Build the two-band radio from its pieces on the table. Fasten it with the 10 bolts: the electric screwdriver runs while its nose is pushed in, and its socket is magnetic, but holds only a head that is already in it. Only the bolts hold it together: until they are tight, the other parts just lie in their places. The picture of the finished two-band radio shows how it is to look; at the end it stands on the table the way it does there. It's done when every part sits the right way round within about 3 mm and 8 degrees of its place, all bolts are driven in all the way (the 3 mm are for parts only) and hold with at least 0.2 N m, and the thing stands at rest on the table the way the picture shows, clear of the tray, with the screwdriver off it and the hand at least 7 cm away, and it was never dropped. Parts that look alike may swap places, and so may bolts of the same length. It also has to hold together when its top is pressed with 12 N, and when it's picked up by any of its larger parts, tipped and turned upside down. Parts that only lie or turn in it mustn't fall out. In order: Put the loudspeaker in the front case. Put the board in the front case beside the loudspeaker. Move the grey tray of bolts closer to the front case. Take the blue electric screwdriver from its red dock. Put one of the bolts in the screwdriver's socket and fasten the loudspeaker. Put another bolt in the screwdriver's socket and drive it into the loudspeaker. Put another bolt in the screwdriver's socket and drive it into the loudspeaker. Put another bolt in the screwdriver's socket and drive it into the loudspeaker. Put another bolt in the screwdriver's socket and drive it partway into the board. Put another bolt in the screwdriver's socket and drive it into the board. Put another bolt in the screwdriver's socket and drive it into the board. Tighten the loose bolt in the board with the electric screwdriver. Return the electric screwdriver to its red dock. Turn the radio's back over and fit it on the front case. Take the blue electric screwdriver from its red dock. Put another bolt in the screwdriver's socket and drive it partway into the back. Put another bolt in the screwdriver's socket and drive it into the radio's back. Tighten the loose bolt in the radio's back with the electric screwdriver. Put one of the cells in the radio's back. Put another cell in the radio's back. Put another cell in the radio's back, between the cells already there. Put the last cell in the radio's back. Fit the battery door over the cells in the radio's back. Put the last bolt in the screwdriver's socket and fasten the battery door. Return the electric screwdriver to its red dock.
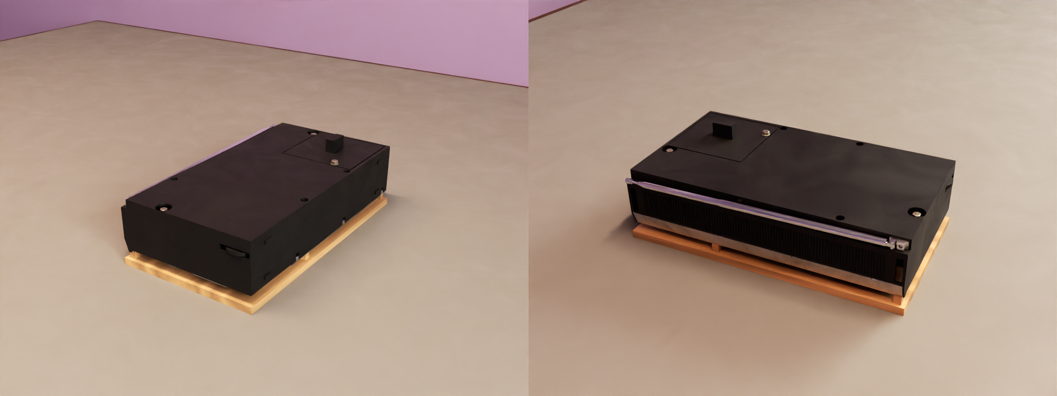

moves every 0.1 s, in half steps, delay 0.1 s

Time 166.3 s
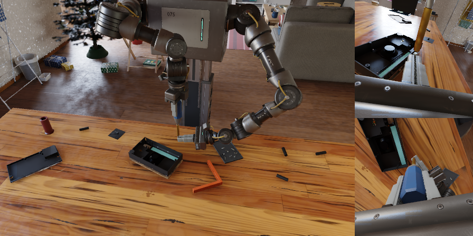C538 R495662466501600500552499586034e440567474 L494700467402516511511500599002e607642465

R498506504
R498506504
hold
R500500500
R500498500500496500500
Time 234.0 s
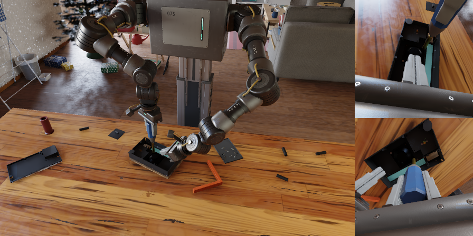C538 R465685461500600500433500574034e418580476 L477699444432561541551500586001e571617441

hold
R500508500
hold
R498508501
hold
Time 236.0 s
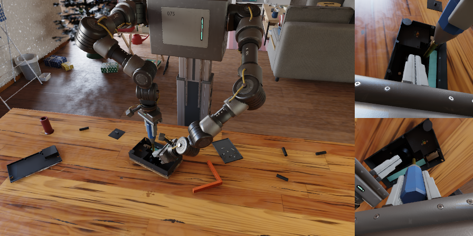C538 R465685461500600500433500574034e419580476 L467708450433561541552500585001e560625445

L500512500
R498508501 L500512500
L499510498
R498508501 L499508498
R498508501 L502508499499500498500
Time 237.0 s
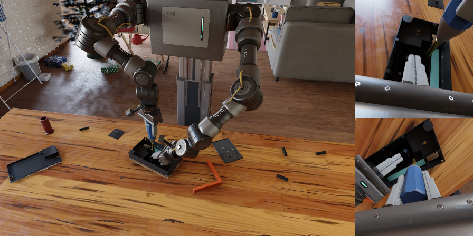C538 R465686461500600500432500573034e419580476 L467711450432561541552500585001e559626446

hold
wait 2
R498502501
R497496500e503490500
R499486498
R500480500
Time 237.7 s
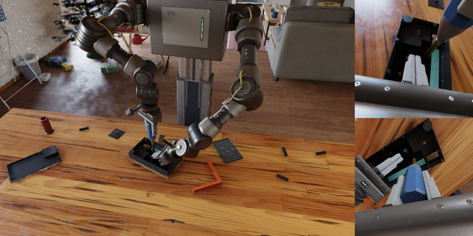C538 R465685461500600500433500574034e419579476 L467711450432561541552500585001e559626446

R500468500
R500462500
R500470500
R500484500 L501508502
hold
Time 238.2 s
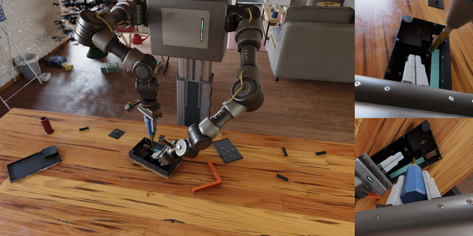C538 R465678461500600500433500574034e418574477 L467711450432561541552500585001e559626446

hold
hold
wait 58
L503506500
L506496498
L513482493
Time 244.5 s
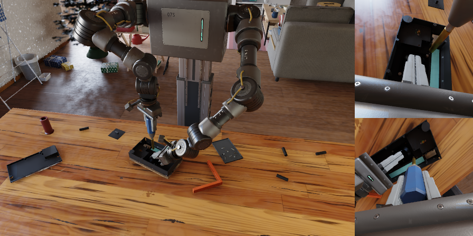C538 R465678461500600500433500574034e418574477 L467711450432561541552500585001e559626446

L523452491
L537430493502498499500
L551436510512486486500
L558462532526470471500
L552484541536456461500
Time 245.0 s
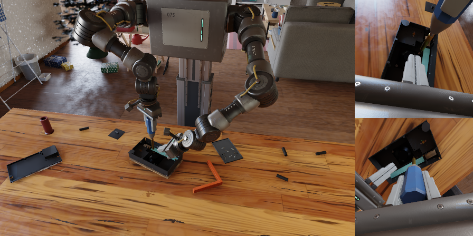C538 R465678461500600500433500574034e418574477 L475699450434564540546492588001e570618441

R498496501 L545496539540448456500
R498486501 L540504538543444454500
R501470502 L538506539542440452500e522500504
R515446504500504500500 L538506539539438455500
R531428509500510500500 L541504537537436456500
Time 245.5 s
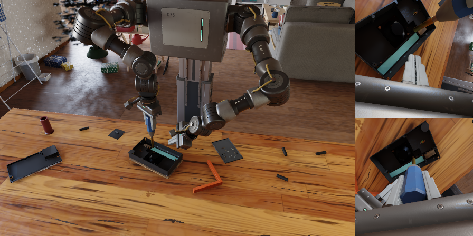C538 R465675461500600500433499574034e418572477 L486698459443575534492453588001e581617442

R543434511500530500500 L545504534535436457500
R547454508500554500500e532474496 L542504531532434459500
R547472508500568500500 L544506530531432460500
R549482506500570500500 L546506529531430460500
R549484509500568500500 L546506526528430460500e510498500
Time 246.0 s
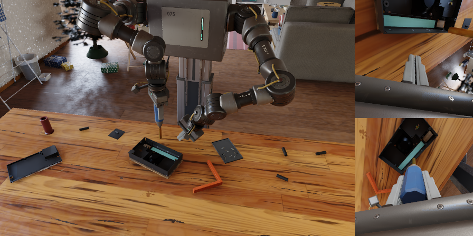C538 R476663463499600500466500594034e424564477 L497700467454584527432446550001e586618443

R553482511500570500500 L546506523525428462510
R551480512500570500500 L547504518521426465500
R548480512500568500500e538498495 L549504516521424465500
R547482510500566500500 L549504514520422466500
R543484508500560500500e539488499 L551504512516422468500e503494498
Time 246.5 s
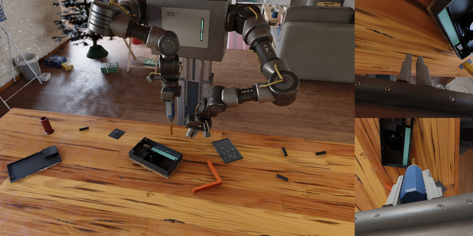C538 R488659465499600500524500597034e433565475 L509701472467592520406469486011e589619444

R533486508500546500500e534478503 L553506508515422469500
R522488506499530498500 L555506504513422471500
R511494505e511488502 L557506500512420472500
R504498502500506500500 L557504500507418473500
L556502496506420474500
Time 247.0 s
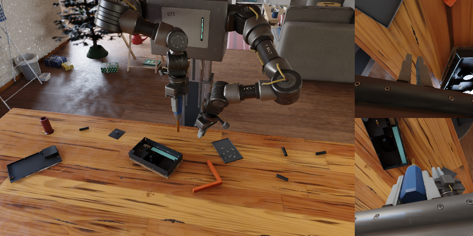C538 R495657467499600500552500586034e441562475 L524702473481598511438497422011e592617444

R499496498500500500500 L558502495504418475500
L558502495501418477500e500486493
L556502496498418480500e489472485
R500498503 L560506494496418481500
L560514494494424482500e500486497
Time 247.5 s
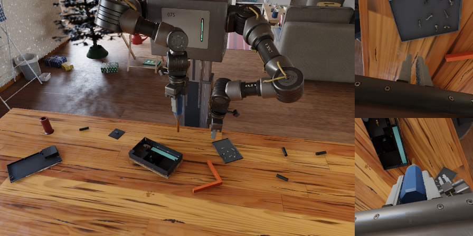C538 R495656466499600500552500586034e440562475 L539703472495600502503502400011e592614442

L554532496496448488500
L542546497498476494500
L527550500e523528515
L511540502
L502522499
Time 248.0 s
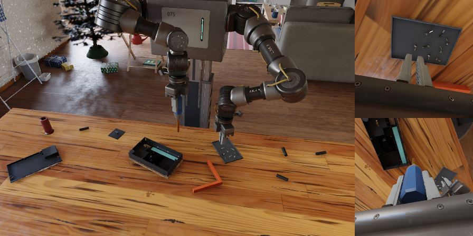C538 R495657467499600500552500586034e440562475 L548713471500600500527500404011e597618445

L498508501
R498498501
hold
hold
hold
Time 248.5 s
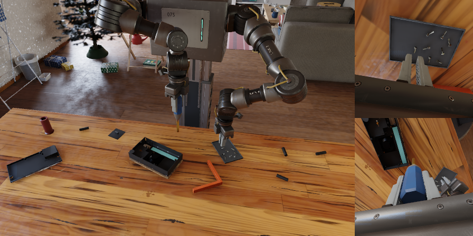C538 R495656467499600500552500586034e440562475 L548714471500600500527500404011e597618446

hold
hold
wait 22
L500508500
L500522500500498500500
L501530502
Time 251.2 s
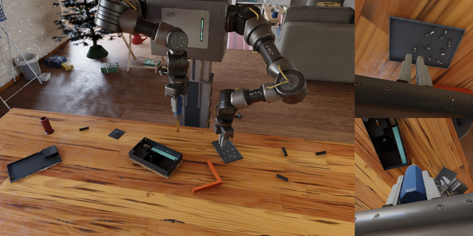C538 R495656467499600500552500586034e440562475 L548716471500600500527500404011e597620446

L501532502
L501524502
L498516501
L498508501
L500504500
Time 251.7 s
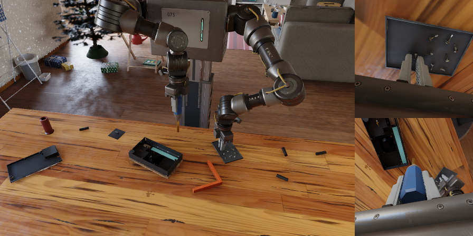C538 R495656467499600500552500586034e440562475 L548721471500600500528500404011e597623448

L500502500
hold
L500500500500500500496
hold
L500500500500500500496
L500500500500500500497
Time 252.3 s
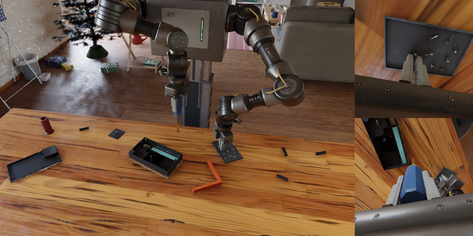C538 R495656467499600500552500586034e440562475 L548722471500600500528500404003e598624448

hold
hold
hold
hold
hold
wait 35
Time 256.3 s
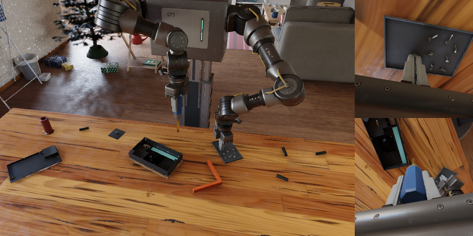C538 R495656467499600500552500586034e440562475 L548722471500600500528500404002e598624448

R500500500
R500510503 L498488501
R500520503 L497472500
R500526503 L490446493
R498524501 L480426482500506503500
R498514501 L458426466498530511500
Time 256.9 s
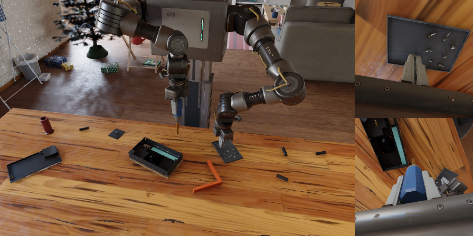C538 R495661467499600500552500586034e441566474 L546714470500600500528500404002e597618445

L439436453498554521500e509446486
L427450447497570527500
R501498502 L423452442492574530500
L420454442487574534500
L422450443483574535500
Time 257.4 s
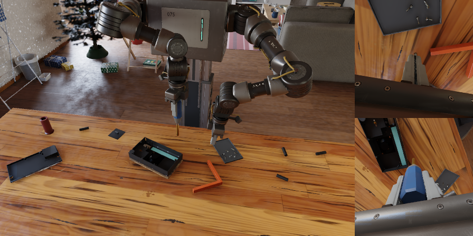C538 R495662467499600500552500586034e441566474 L532701460483599501484499401002e599609443

L423446445479574535500
L426446450474570536500e513478501
L432448458471568536500
L439454467469568535500
L442460471465568537500
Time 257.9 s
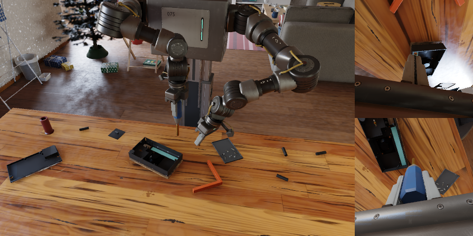C538 R495662467499600500552500586034e441566474 L514688447456590503434470431002e602604443

L446464473463566537500
L453470480460562537500
L461476487457560536500
L466486495455556537500
L472492498452556540500
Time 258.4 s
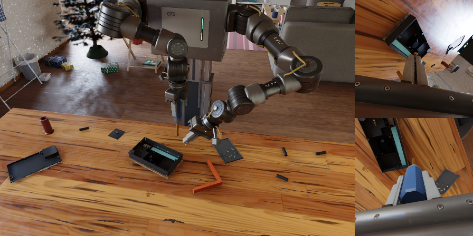C538 R495662467499600500552500586034e441566474 L501680441433574508426434488002e605606445

L479502505449552539500e514528512
L483508510446548542500
R500498500 L490518517443544541500
L496526522441542541500
L507538534438536540500
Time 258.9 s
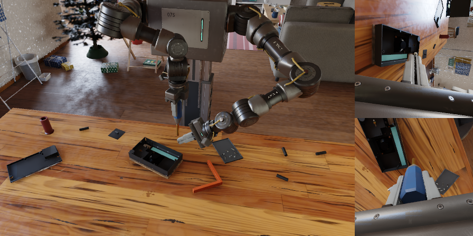C538 R495662467499600500552500586034e441566474 L496681442415550514463424553002e609616449

L517548544435532540500
L528556552432526539500e518558539
L533554555431522538500
L539558563427518536500
L539556563427514533500
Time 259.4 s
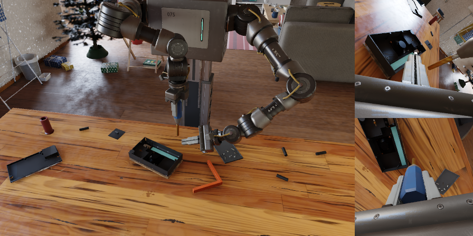C538 R495662467499600500552500586034e441566474 L500692452406530514499456590002e612627456

L522546558442508525500
L495532548459504518500
L463512534480502510500
L445500520492500503500
L446490507
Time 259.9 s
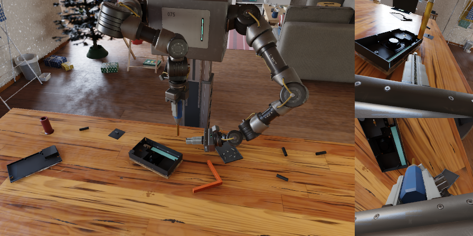C538 R495662467499600500552500586034e441566474 L503702466402516511511499599002e611640465

L461492504
L480494502
hold
L500498500
hold
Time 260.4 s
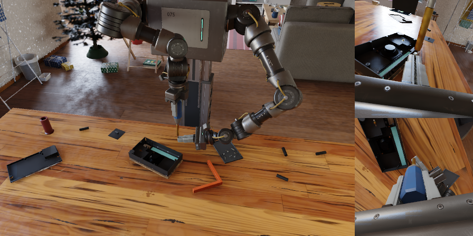C538 R495662467499600500552500586034e441566474 L494701467402516510510500599002e607642463

hold
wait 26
R500498500
R500504500
R502508499
R500508500
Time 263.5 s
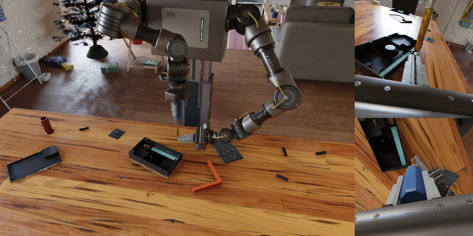C538 R495663467499600500552500586034e441567474 L494701466402516510510500599002e607642463

R501504502
R500502500
R500500500500498500500
R500498497500490500500
R502498499500482500500
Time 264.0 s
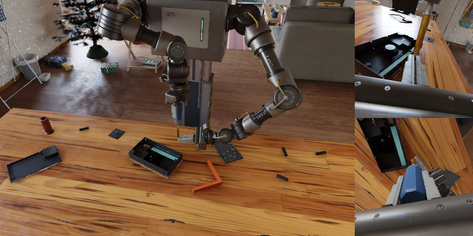C538 R495664466499600500551500586034e441568473 L494701466402517510510500599002e607642463

R503500500500476500500
R501500502500474500500
R500500503500474500500e504490502
R498500501499476498500
R497500500499476498500
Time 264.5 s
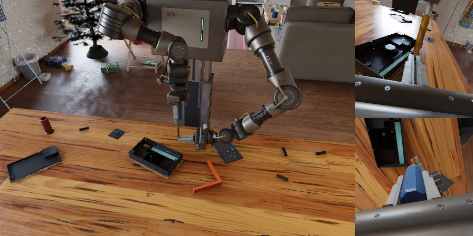C538 R495665466499600500532500595034e442566474 L495701467402517510510500599002e607642463

R499500498500474500500
R502500499500474500500
R502500499498476501500
R501500502498476501500
R500500503499476498500
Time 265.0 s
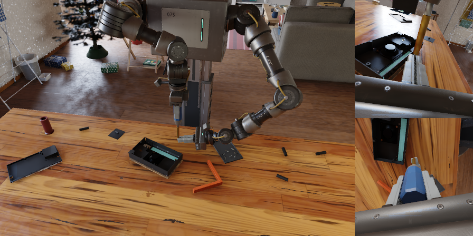C538 R495665466499600501511500599034e443565474 L494701466402517510510500599002e607642463

R498502501499474498500
R498500501500476500500
R500500500500476500500
R501498502500480500500
hold
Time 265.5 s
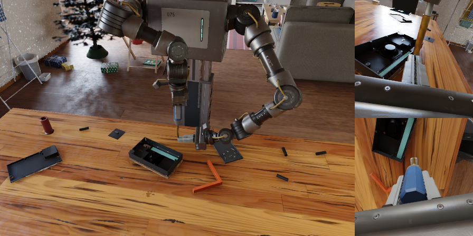C538 R495665466499600500492500600034e443565474 L494701466402517510510500599002e607642463

hold
hold
hold
R500500500
R500500500500494500500
R500500500500486500500e504492502
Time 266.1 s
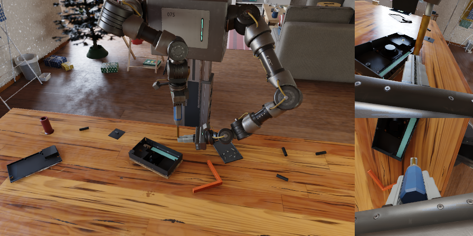C538 R495665466499600500487500599034e443564474 L494701466402517510511500599002e607642463

R500500500500478500500
R501498502500476500500
R498496501500474500500
R498496501499474498500
R499498498500474500500
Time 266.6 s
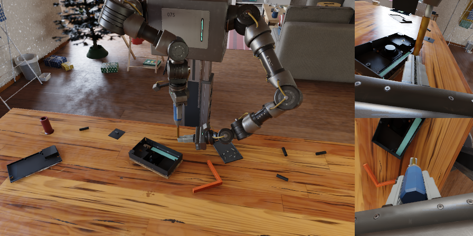C538 R495665466499600500470500595034e444563474 L494701466402516510510500599002e607642463

R500498500500476500500
R503498500500476500500
R501498502498476501500
R501496502500474500500
R498496501499474498500
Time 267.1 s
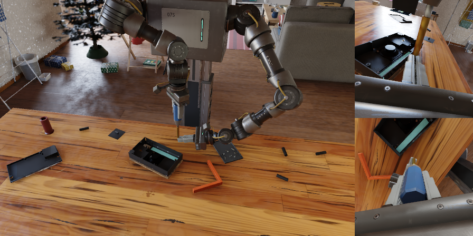C538 R495665466499600500448499586034e445562475 L494701466402516510510500599001e607642463

R497496500499476498500e502488503
R497496500500478500500
R500496500500484500500
R501496502498492501500
hold
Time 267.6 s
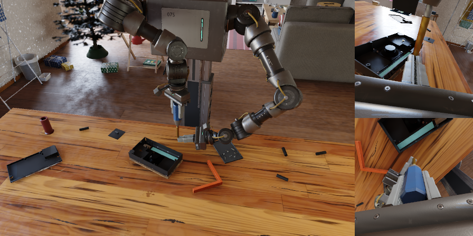C538 R495665466500600500434500575034e445560475 L494700466402516510510500599002e607642463

R500496500
R499496498500500500500
hold
hold
hold
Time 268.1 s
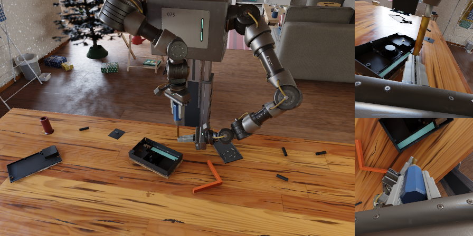C538 R495665466500600500433500575034e445560475 L494700466402516510510500599001e607642463

hold
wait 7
L498500501500502500514
L498500501500502500509
hold
L500500500
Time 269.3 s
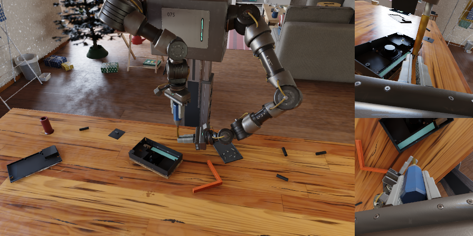C538 R495665466500600500433500575034e445560475 L494701467402516511511500599015e606642463

hold
hold
L503498500
L512498499
L525494497499498498500
R501498502 L539488492500496493500
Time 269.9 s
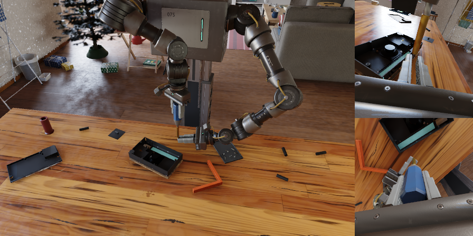C538 R495665466500600500433500575034e445560475 L495701466402516511511500599010e607641463

R500498500 L541484488501492484496e539456489
R491498494 L520486483501484467500
R477498485 L494490485502476452496
R454498467 L481492487502474444497
R436502453 L482492489501476450500
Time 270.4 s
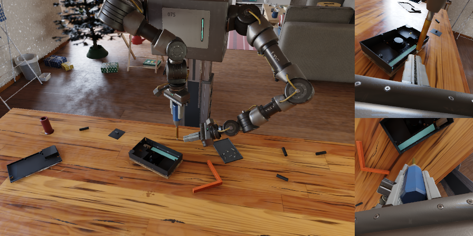C538 R493665465499600500433500575034e443560475 L501698463407536501500498600002e614632460

R428516449 L487494489499480461500
R433532452 L493496493500486476500
R458556469 L498498497501492487500
R482570486e502550489
R499562498
